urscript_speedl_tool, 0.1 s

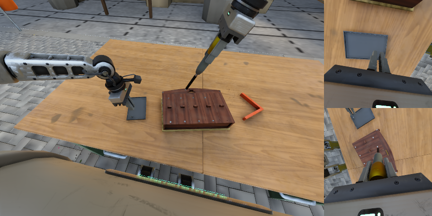R 158 193 348, -29 95 6, 20 0 98, 34. L -144 413 301, 21 98 -5, -8 -3 -100, 7. Base. Head 11 55. Camera 1241, 0 82 58, 100 0 0

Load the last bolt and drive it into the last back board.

speedl(in_tool([-0.208, 0.061, -0.036, -0.02, -0.49, 0.00]), a=5) # right
rq_move(198) # right
speedl(in_tool([-0.057, 0.047, 0.073, 0.10, -0.61, -0.15]), a=5) # left
rq_move(235) # left
set_base([0.000, 0.000, 0.00])
set_head([0.00, 0.00])
